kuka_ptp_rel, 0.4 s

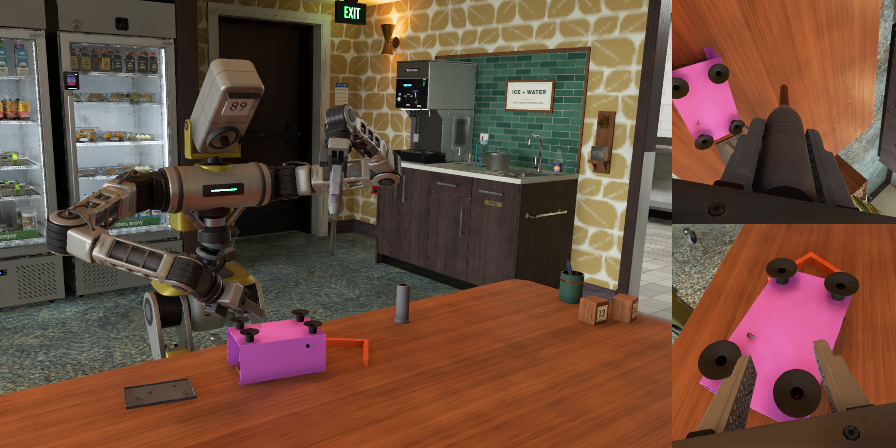R joints 79 45 -94 89 -43 60 -94, 432 -72 930, -23 77 -59, 91 39 15, 49. L joints 102 48 -64 110 -86 89 122, 457 140 1190, 45 -34 -83, 71 -43 56, 32. Torso joints 410. Base. Camera 1692 -629 1411, -83 52 -20, 53 85 2

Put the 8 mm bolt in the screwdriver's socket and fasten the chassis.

R: PTP_REL {A1 2.67, A2 -4.38, A3 -0.36, A4 -0.79, A5 -5.82, A6 5.93, A7 -6.50}
R: GRIP(45.0)
L: GRIP(22.1)
